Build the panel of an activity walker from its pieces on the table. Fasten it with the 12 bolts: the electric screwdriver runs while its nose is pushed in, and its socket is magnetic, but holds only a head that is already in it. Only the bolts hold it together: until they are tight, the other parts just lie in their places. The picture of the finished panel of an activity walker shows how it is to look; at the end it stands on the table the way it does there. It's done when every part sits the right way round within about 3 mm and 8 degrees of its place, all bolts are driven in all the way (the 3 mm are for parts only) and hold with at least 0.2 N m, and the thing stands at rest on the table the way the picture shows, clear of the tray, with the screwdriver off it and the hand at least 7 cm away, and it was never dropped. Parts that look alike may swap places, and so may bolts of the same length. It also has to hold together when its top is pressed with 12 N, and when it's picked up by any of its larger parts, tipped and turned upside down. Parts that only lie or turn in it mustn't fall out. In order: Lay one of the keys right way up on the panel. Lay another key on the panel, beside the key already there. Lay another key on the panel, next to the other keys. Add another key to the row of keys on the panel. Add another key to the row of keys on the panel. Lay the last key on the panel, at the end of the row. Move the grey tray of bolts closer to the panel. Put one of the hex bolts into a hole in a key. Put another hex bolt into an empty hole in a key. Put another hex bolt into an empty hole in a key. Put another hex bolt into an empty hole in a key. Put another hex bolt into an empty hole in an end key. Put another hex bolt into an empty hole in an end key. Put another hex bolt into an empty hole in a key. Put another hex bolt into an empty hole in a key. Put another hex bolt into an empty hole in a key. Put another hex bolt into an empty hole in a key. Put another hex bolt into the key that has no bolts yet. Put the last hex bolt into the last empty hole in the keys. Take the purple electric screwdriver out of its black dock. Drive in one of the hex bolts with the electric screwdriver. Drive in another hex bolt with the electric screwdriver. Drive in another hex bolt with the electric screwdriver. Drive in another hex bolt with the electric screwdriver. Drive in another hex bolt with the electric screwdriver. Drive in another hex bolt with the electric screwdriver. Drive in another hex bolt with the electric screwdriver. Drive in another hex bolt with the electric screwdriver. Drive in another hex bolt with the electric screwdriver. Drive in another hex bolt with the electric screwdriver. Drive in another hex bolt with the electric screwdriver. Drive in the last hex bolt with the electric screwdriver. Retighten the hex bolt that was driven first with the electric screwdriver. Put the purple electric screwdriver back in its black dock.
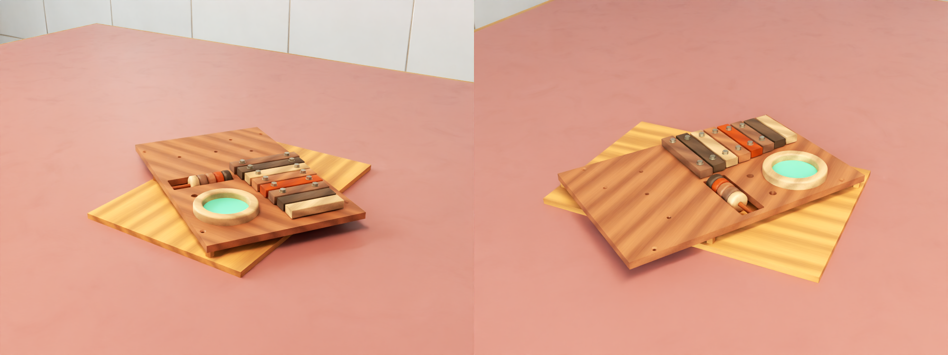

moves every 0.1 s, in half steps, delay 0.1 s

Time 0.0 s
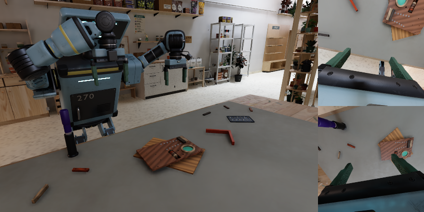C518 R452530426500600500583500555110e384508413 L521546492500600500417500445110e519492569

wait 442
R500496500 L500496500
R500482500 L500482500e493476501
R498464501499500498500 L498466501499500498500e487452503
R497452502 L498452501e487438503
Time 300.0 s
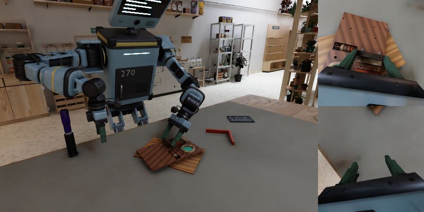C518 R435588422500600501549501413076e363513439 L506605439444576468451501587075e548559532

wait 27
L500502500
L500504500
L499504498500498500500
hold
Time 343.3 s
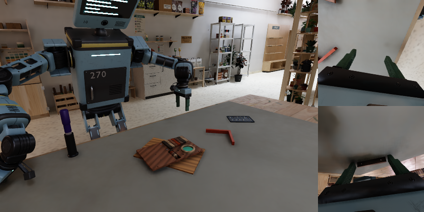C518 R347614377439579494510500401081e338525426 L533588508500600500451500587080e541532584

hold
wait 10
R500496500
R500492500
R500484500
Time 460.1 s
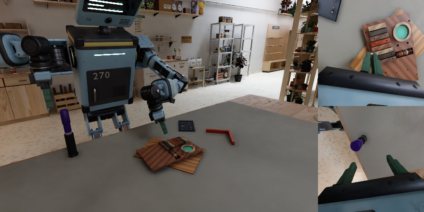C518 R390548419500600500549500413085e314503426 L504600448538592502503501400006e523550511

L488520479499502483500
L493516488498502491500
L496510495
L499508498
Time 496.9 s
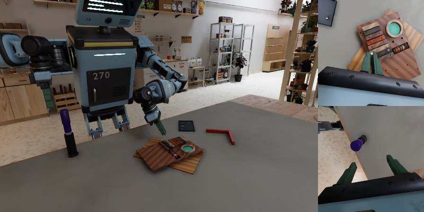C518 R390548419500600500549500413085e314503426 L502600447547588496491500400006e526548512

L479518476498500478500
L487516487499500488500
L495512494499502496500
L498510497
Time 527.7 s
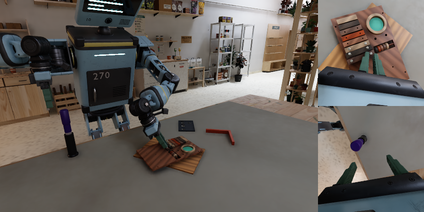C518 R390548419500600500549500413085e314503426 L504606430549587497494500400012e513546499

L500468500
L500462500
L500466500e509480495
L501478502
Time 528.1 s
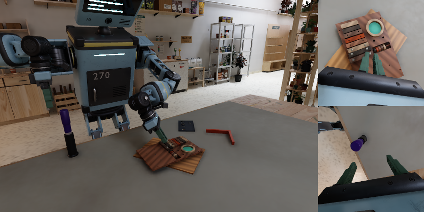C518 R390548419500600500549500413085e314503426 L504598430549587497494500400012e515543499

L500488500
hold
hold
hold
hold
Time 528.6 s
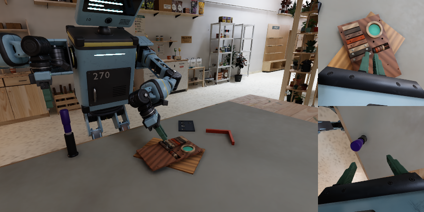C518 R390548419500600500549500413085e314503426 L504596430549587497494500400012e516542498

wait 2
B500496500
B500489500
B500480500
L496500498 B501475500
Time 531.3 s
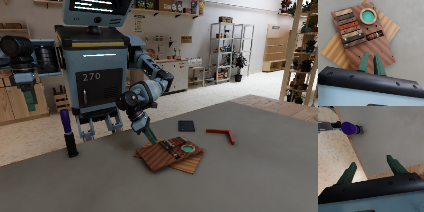C518 R379548411500600500549500413085e302503418 L492596422549587497494500400016e504542490

L500486500
L502482503500504503500
L506482511501512504500
L509486518502520509500
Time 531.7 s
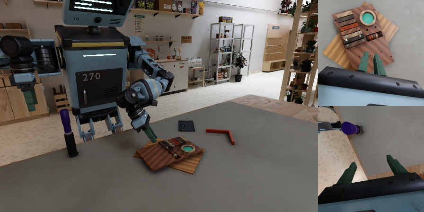C518 R379548411500600500549500413085e302503418 L493593423549587496493500400016e506541491

L514490524503526513500
L518496532504534518500
L520504538506542521500
L522508541509546521500e558490561
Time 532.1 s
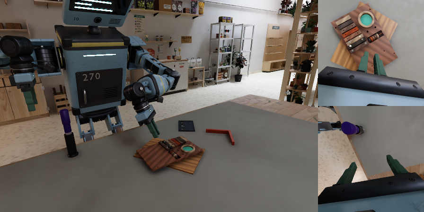C518 R379548411500600500549500413085e302503418 L496591429536592488469500405016e519540503

L524510543511548520500
L525510541513548520500
L522510541515546519500
L522508541515546516500
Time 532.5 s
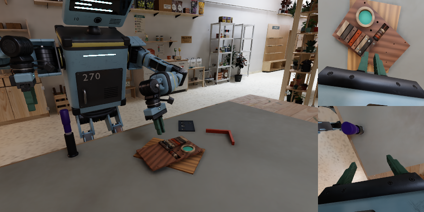C518 R379548411500600500549500413085e302503418 L501593438517598487437500422016e528538515

L521508542516548513500
L521506542517548512500
L522506544516550510500
L525504544515550506500
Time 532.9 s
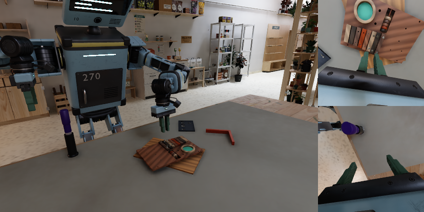C518 R379548411500600500549500413085e302503418 L505595448503600495413500450016e533536523

L524504547514550504500e515482526
L524502547514552504500
L524502547514552502500
L525502544513550500500
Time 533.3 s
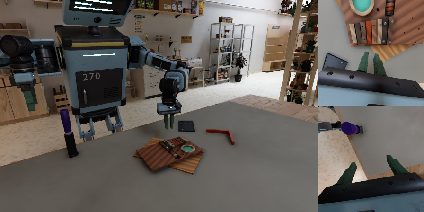C518 R379548411500600500549500413085e302503418 L510595457499600503402500482016e535533528

L525500544514550499500
L526502546514550499500
L523502545513552497500
L523502545513552494500
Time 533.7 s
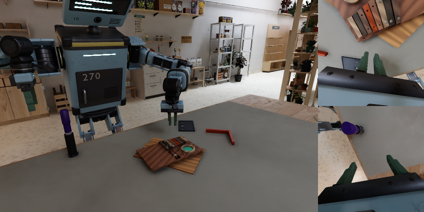C518 R379548411500600500549500413085e302503418 L516596467503599513402500521016e538531532

L524504543515550493500e508484514
L524508543515548490500
L522508541516548488500
L522512541516546485500
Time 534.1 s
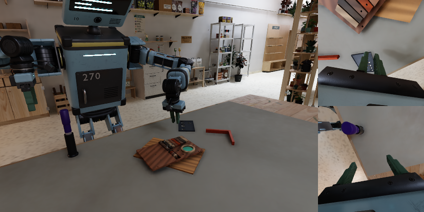C518 R379548411500600500549500413085e302503418 L521597478516596522420500560016e540528537

L521514539518546484500
L522516541517544479500
L522518541515544478500
L522518541514544476500
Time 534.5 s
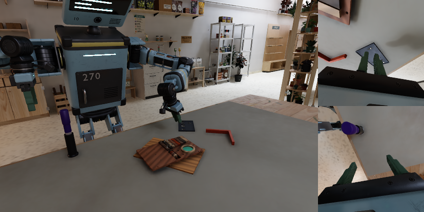C518 R379548411500600500549500413085e302503418 L526600487537589524445500584016e540528539

L521518539512544473500
L520518538510544474500e502500516
L519518536507542477500
L516518530504536479500
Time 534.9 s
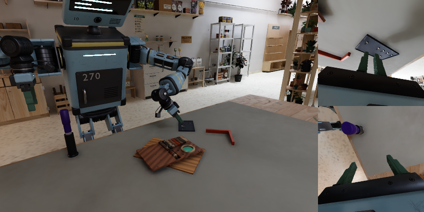C518 R379548411500600500549500413085e302503418 L530604495558580517473499596016e540528542

L511522527501530482500
L509520518500520487500
L506518511501512492500
L504514505501506494500
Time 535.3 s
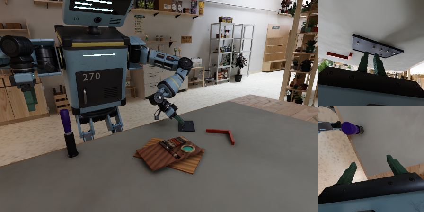C518 R379548411500600500549500413085e302503418 L533608500571571504495500600016e540530546

L501510502
L500506500
hold
hold
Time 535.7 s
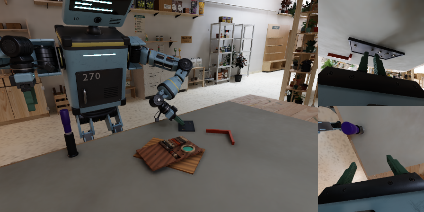C518 R379548411500600500549500413085e302503418 L533610501572569502498500600016e540531546

hold
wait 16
L500502500500500500495
L498504501500502500500
L498506501
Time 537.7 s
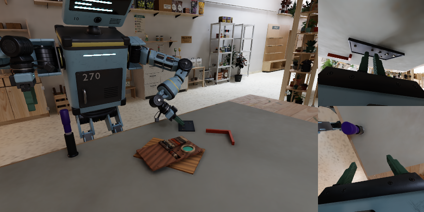C518 R379548411500600500549500413085e302503418 L533611501572569502498500600011e540531546

L500508500
L500510500
L501510502
L500506500
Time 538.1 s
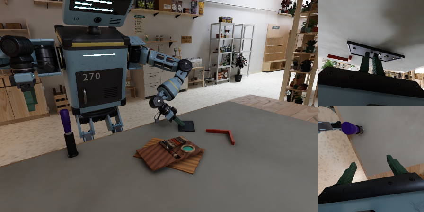C518 R379548411500600500549500413085e302503418 L533613501572569501499500600011e539532546

L500504500
hold
L500502500
L500500500
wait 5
L500500500500500500489
hold
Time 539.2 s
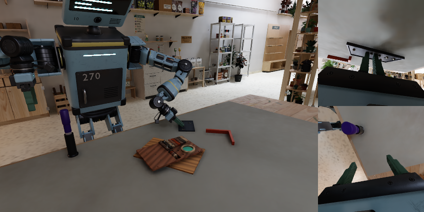C518 R379548411500600500549500413085e302503418 L533613501572569501499500600011e539533546

hold
hold
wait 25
L500496500
L500490497500500503500
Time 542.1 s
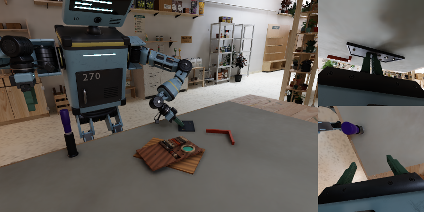C518 R379548411500600500549500413085e302503418 L533613501572569501499500600006e539533546

L498482491501500507500
L496472482500500513500
L492464468499498521500
L488458453501496530500
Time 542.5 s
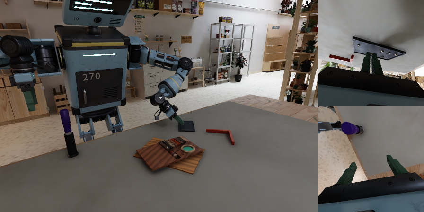C518 R379548411500600500549500413085e302503418 L533608498567574501498500600006e540530547

L484456441500496538500
L481460431499496547500
L480470424498496550500
L478478421498496552500
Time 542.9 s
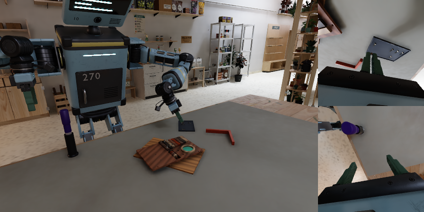C518 R379548411500600500549500413085e302503418 L529599482537593503495499600006e542521545

L477486419497496554500
L478492421495494552500
L479498422495494552500
L479502422495496552500
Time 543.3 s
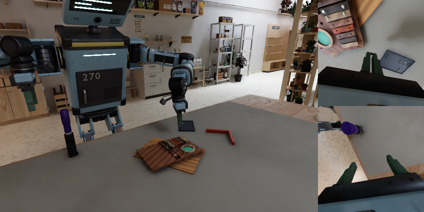C518 R379548411500600500549500413085e302503418 L524597467503600501492499600006e542521540

L478506421495496552500e483522447
L478508423494494551500
L480512426494494548500
L485516436495496542500
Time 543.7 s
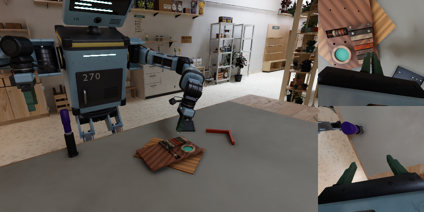C518 R379548411500600500549500413085e302503418 L519598448460592496488499599006e536529525

L487520449496496534500
L490520462496496524500
L493520478497498515500
L496516488499500508500
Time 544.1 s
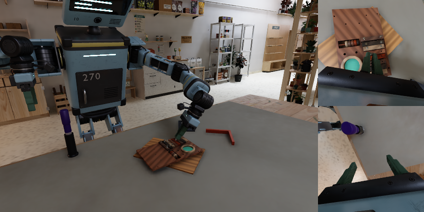C518 R379548411500600500549500413085e302503418 L517602439442581492486500599006e529536514

L499510496
L499506498
L501504502
hold
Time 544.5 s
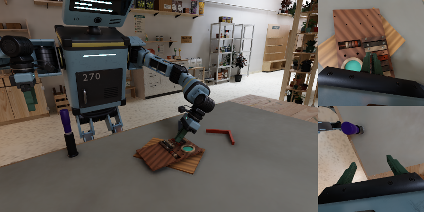C518 R379548411500600500549500413085e302503418 L517604438441581492486499599006e528537513

hold
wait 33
L499502498
L499504498
L500506500
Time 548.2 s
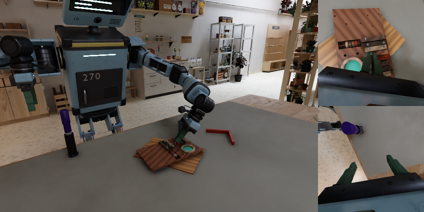C518 R379548411500600500549500413085e302503418 L517604438441581492486499599006e528537513

L500506500
L500504500
L500504500
L500506500
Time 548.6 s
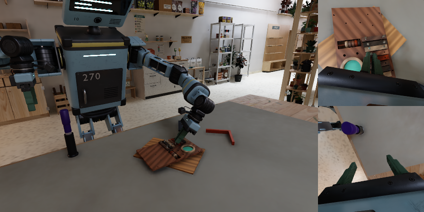C518 R379548411500600500549500413085e302503418 L517606438441581492486499599006e527537512

hold
L499504498
hold
L500502500
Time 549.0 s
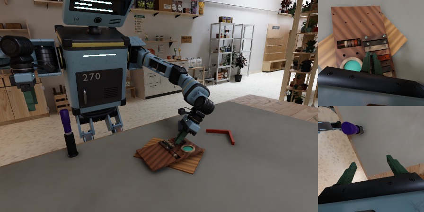C518 R379548411500600500549500413085e302503418 L517606438441581492486499599006e527538512

hold
hold
hold
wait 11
L500500500500500500514
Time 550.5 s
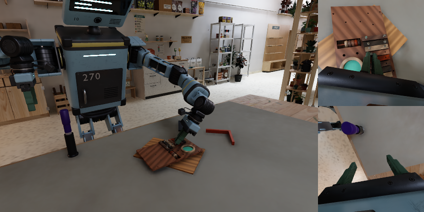C518 R379548411500600500549500413085e302503418 L517607438441581492486499599006e527538512

L500500500500500500506
hold
L500498500
L500496500
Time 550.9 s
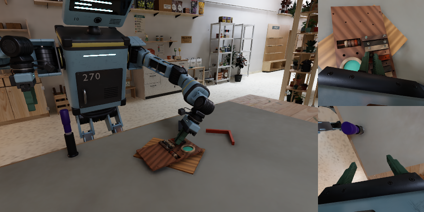C518 R379548411500600500549500413085e302503418 L517606438441581492486499599012e527538512

L500492500
L501486502
L502480509501500494500
L505478519501502489504
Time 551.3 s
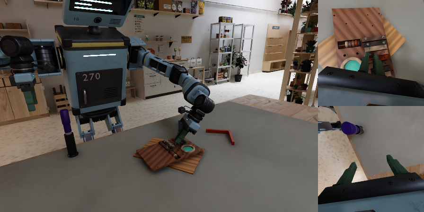C518 R379548411500600500549500413085e302503418 L517604438442581492486499599012e527537513

L509476534502504480500e531466539
L513476546505504473500
L516478559503506465500
L517488573504508456500
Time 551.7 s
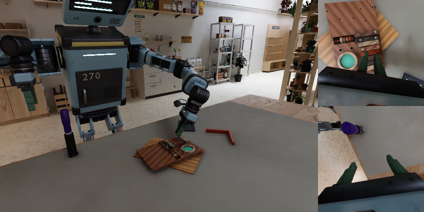C518 R379548411500600500549500413085e302503418 L519599448460592496490500599016e536528525

L520488581504508453500
L522490582504508451500
L521494585504508451500
L521496585502510450500e515474554
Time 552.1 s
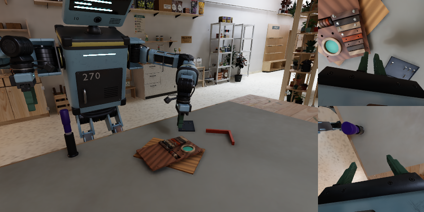C518 R379548411500600500549500413085e302503418 L524597464492600500495500600016e540522536

L521502585502510450500
L521506585502508450500
L520514584500508449500
L520522584499508450500
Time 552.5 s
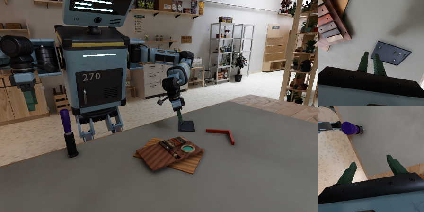C518 R379548411500600500549500413085e302503418 L529598486535594500502500600016e543519550

L520528581498508453500
L521534575497508454500
L516536562497506461500
L513534548498506468500
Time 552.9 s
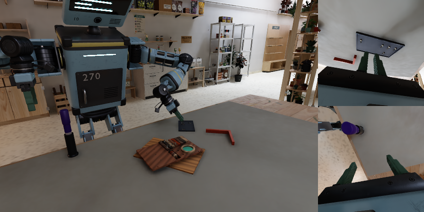C518 R379548411500600500549500413085e302503418 L532605502563577496507500600016e541526556

L509528531498504478500e495520497
L505522519499502488500
L502516509499502493500
L501512504
